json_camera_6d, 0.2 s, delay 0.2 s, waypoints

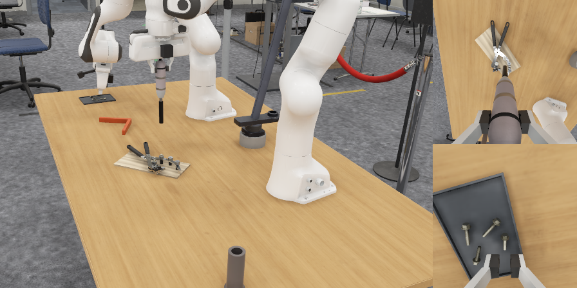R -540 -250 2301, -17 91 38, -23 -41 88, 13. L -176 -240 1556, -4 91 41, 83 -20 53, 32. Camera 1522, 4 -91 -41
{"right": {"position": [-0.540, -0.250, 2.301], "rotation": [-0.958, -0.064, -0.278, -0.229, -0.407, 0.884], "gripper": 0.013}, "left": {"position": [-0.176, -0.240, 1.556], "rotation": [-0.563, -0.357, 0.745, 0.825, -0.201, 0.527], "gripper": 0.032}}

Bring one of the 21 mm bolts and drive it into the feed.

{"right": {"position": [-0.546, -0.243, 2.302], "rotation": [-0.958, -0.065, -0.279, -0.230, -0.407, 0.884], "gripper": 0.013}, "left": {"position": [-0.176, -0.240, 1.556], "rotation": [-0.572, -0.357, 0.739, 0.820, -0.205, 0.535], "gripper": 0.000}}
